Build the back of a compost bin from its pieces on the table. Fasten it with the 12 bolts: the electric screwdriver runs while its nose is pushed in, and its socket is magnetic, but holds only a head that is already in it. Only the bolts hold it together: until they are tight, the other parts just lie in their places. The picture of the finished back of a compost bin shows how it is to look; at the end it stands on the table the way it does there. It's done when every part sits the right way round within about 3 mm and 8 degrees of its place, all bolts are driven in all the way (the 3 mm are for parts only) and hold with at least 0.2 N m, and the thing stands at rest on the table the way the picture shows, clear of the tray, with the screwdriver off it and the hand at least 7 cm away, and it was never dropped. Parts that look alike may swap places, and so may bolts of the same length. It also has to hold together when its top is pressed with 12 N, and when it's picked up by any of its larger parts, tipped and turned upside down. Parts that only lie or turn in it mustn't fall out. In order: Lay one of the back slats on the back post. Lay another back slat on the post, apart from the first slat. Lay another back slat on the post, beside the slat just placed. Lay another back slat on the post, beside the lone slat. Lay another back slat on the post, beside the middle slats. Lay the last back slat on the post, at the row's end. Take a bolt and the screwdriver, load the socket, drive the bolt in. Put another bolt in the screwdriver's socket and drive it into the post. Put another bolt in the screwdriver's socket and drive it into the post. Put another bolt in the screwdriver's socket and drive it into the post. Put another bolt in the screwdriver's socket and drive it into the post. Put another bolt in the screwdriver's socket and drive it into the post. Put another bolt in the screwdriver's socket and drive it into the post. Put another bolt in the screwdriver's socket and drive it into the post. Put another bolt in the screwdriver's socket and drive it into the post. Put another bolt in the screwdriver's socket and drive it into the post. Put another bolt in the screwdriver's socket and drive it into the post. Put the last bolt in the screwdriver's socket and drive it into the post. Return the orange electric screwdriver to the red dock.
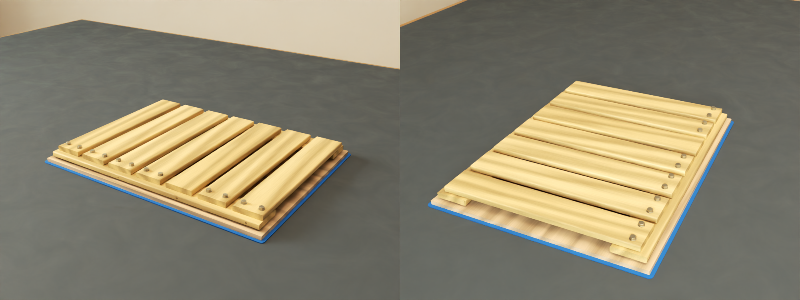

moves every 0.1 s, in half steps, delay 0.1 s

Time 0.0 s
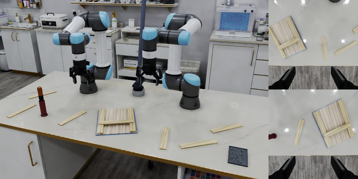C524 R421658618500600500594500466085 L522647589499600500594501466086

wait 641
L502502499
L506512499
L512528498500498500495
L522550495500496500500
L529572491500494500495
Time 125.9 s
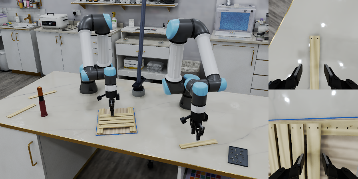C524 R462718637502599483492517598052 L585711556499600500477500597057

R501462502500500500505
R501470502
R501482502
R500492500
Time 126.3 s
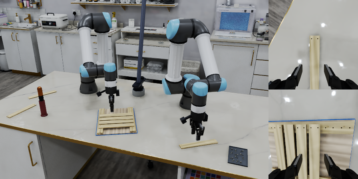C524 R462712637502599483492517598056 L586711556499600500477500597057

hold
hold
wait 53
L501506502
L501512502500500500495
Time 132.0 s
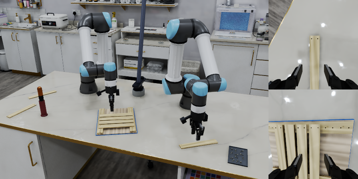C524 R462711637502599483492517598056 L586711556500600500477500597057

L500524504
L500534504
L499540503
L499542503500500500493
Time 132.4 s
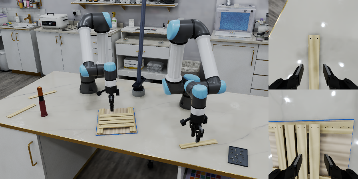C524 R462711637502599483492517598056 L586717557499600500477500597052

L499536503
L501524502
L500514500
L500508500
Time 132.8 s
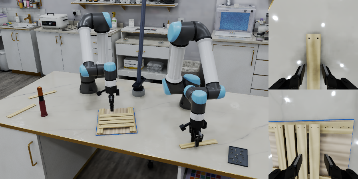C524 R462711637502599483492517598056 L586724558499600500477500597045

L500504500
L500502500500500500504
hold
hold
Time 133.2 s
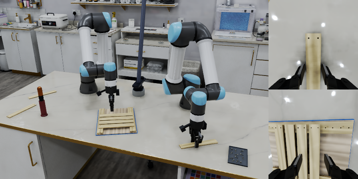C524 R462711637502599483492517598056 L586725557499600500477500597049

L500500500500500500496
hold
hold
L500500500500500500495
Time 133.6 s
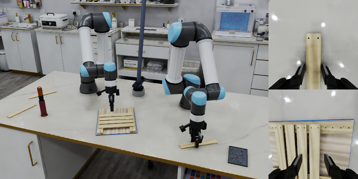C524 R462711637502599483492517598056 L586725557499600500477500597044

hold
L500500500500500500491
hold
hold
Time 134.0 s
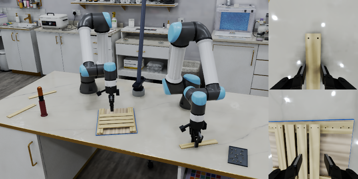C524 R462711637502599483492517598056 L586725557499600500477500597036

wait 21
R498498501 L500498500
R490498506500504500500 L501492502
R476496515500510500500 L500480500
R456494531502520499500 L498464501
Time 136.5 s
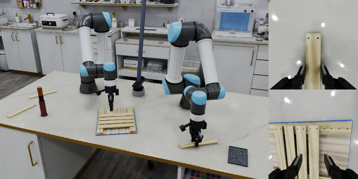C524 R460711639501599483495517598056 L586723558499600500477500597036

R437494544503528498500 L494454501
R423492552503532498500 L483452503
R416492556503536498500 L465460508
R413492557502538499500 L442474514501502502500
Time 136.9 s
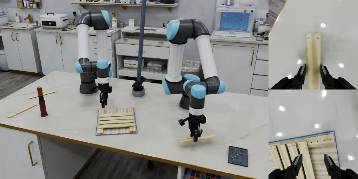C524 R444709649500599485519515597056 L581713558499600500477500597036

R411494558504536500500 L422486520504504503500
R413494557504536500500 L408494524504504503500
R415492554504536500500 L402498525502504503500
R416492556504536500500 L400500526502504503500
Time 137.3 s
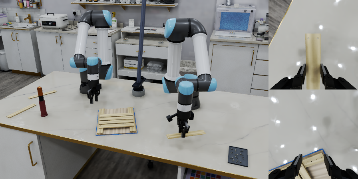C524 R425707662498599487545513588056 L562712563498600502479498598036

R414492559504538500500 L398498527504504503500
R410492561504538500500 L400498526504504503500
R409492559504538500500 L402498522502504503500
R412492560503538498500 L404498526504504503500
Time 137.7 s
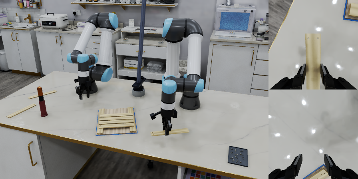C524 R406706675496599490568510572056 L540711569497600504482495598036

R413492557503538498500 L404494528504504503500
R412494547504536500500 L404494528504504503500
R406498532504538500500 L400496530504504503500
R405500509504538500500 L402498529504504503500
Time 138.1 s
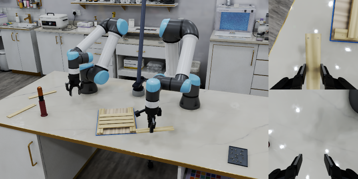C524 R386705684496600492586508550056 L518710575497600507485493599036

R405502493503536498500 L407500526504502503500
R400504485502536499500 L405500527505502502500
R398506481502536499500 L401500528504504500500
R398504477502538499500 L400502526504504500500
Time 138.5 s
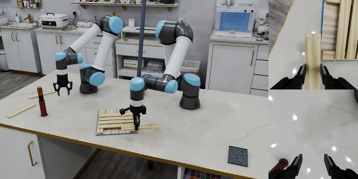C524 R365706682496600495597505525056 L497710581497599510488490599036

R397500475502538499500 L402502525504504500500
R401500477502536499500 L408500524503504501500
R399502478500538500500 L411502524503504501500
R397504479500538500500 L424512519503502501500
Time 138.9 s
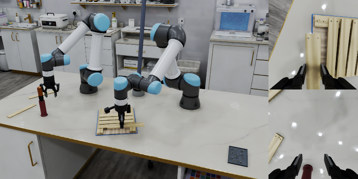C524 R343706677497600497600503497056 L476710587498599513491487599036

R394506479502538499500 L442522514503502501500
R396504478502536499500 L464528509
R397502479500536500500 L481530506
R399504478500536500500 L492524502500500500500
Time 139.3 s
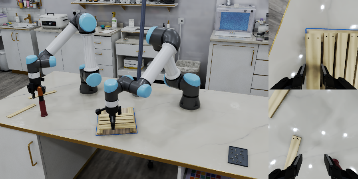C524 R320707672499600499595501469056 L467716589498599514492486599036

R404506480500534500500 L498514501
R420512483500530500500 L500506500
R442516486500522500500
R466516492500512500500 L502500499
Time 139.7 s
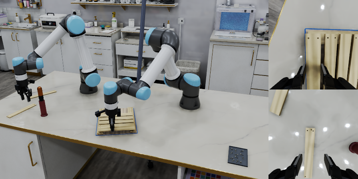C524 R303709669500600501586500449056 L467718590498599514492486599036

R482510496498506501500
R493506499
hold
hold
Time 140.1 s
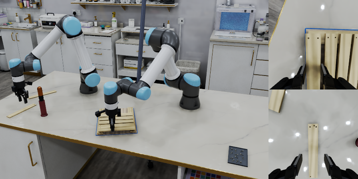C524 R300711668500600500584500446056 L467718589498599514492486599036

hold
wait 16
L499502503
L499504503503500501500
L497508504
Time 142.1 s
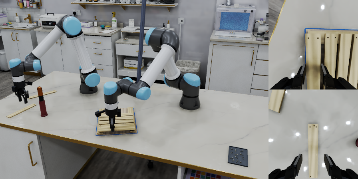C524 R300711668500600500584500446056 L467719590498599515492485599036

L499508503
L499508503502500499500
L499508503
hold
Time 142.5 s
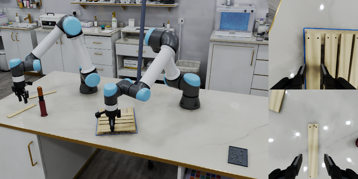C524 R300711668500600500584500446056 L467720590499599516492484598036

hold
L500500500
L500500500501500502515
L500500500501500502505
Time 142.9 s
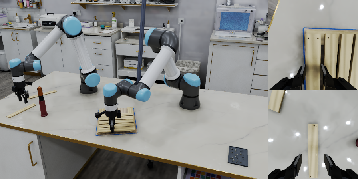C524 R300711668500600500584500446056 L467721590498599516492484598047

hold
hold
hold
L500496500
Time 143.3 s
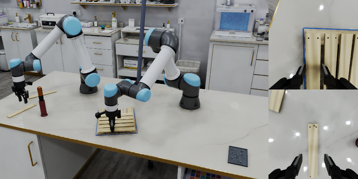C524 R300711668500600500584500446056 L467721590498599516492483598042

L499494503
L497496504
L498500505
L500502504
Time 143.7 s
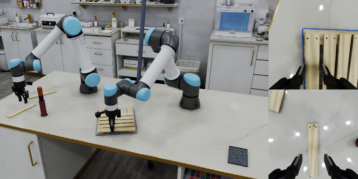C524 R300711668500600500584500446056 L466720591498599516492483598042

hold
L499500503
L499500503
L499500503
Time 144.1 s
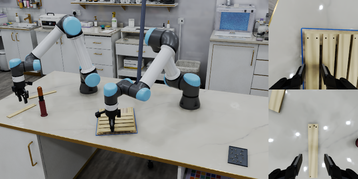C524 R300711668500600500584500446056 L466720592498599516492483598042

L500500500
L500500496
L501498493500500500503
L500490496
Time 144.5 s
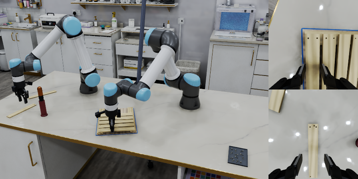C524 R300711668500600500584500446056 L466720591498599516492483598045

L501478497500500500508
L501464497
L502462499500500500503
L500470500
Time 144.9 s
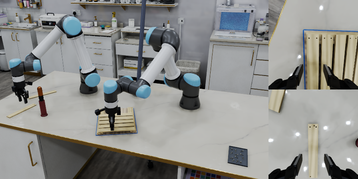C524 R300711668500600500584500446056 L467713591498599516492484598057

L500484500
hold
L500498500
hold
hold
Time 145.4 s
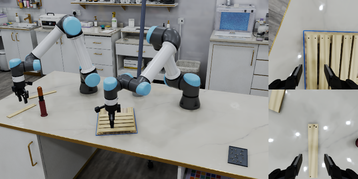C524 R300711668500600500584500446056 L467711591498599516492484598057

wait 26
R499502498
R496506493
R492516486500500500495
R486528478
R483536473
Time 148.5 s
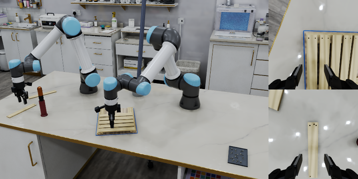C524 R299713666500600500584500446051 L467711591498599516492484598057

R484538475
R488538482500500500493
R491530489
R495522496
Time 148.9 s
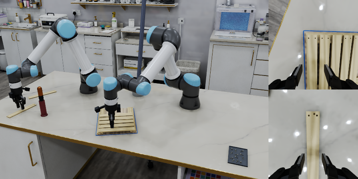C524 R296721661500600500584500446045 L467711591498599516492484598057

R497514499
R500508500
hold
R500500500
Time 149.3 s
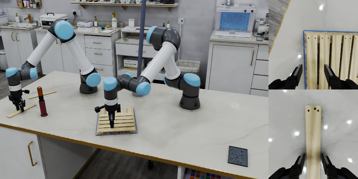C524 R295724661500600500584500446045 L467711591498599516492484598057

hold
hold
R500502500
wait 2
R500500500500500500495
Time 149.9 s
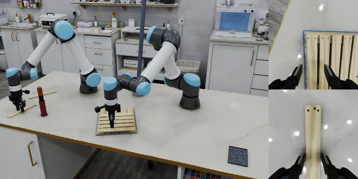C524 R295724661500600500584500446045 L467711591498599516492484598057

hold
hold
hold
R500500500500500500491
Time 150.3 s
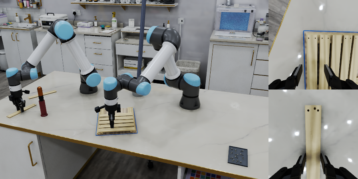C524 R295724661500600500584500446040 L467711591498599516492484598057

hold
hold
hold
R500500500500500500493
R500500500500500500504
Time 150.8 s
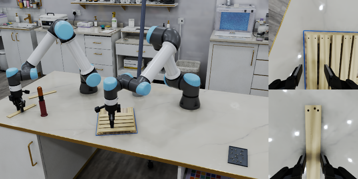C524 R295724661500600500584500446036 L467711591498599516492484598057

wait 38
R500496500 L497498504497502499500
R500488500 L495492512492502502500
R500474500 L489480526483502507500
R501460502 L480466543472504511500
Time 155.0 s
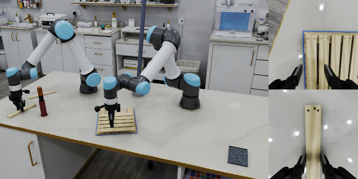C524 R295723661500600500584500446036 L466710592497599512493488599057

R504444500501498497500 L475454557463504516500
R514432497502496492500 L470448569457504522500
R527422494503494485500 L466446571457504526500
R536414491505490476500 L465446572457502530500
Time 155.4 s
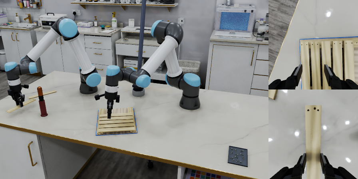C524 R297710660503600501585498448036 L460700605483597485496515599057

R544408489508488473500 L464444575459500534500
R550406491509488470500 L465442577463498537500
R551408492509488467500 L466444574467498539500
R554408491509488467500 L467442576469498543500
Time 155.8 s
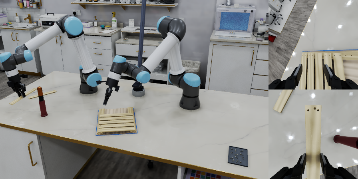C524 R307690659521597506588484455036 L452687622460582458488540591057

R555408488511488466500 L467442576472496545500
R553408489511488466500 L465440577476496548500
R551412490512488468500 L465448570481498547500
R553410489512490468500 L466458558485498543500
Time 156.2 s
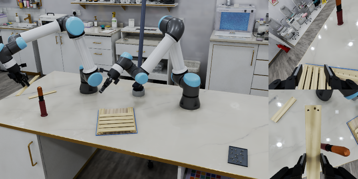C524 R319670657541590516586467461036 L445674639438554444470550581057

R558414489514490467500 L467472539490498535500
R564426487515490469500 L469486517493498524500
R574442484515490469500 L473498501496500514500
R583454484515492469500 L482506492
